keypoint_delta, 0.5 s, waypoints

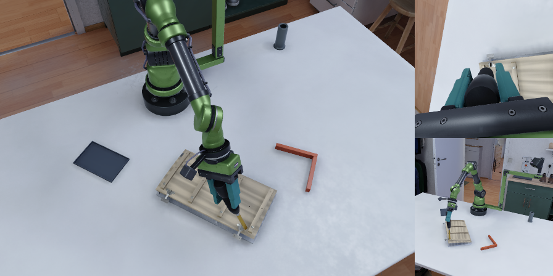R 44 793 393, 21 87 -44, -80 41 44, 39. Camera 967, 0 81 59, 100 0 0

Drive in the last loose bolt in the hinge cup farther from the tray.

R501492500466518519528486485
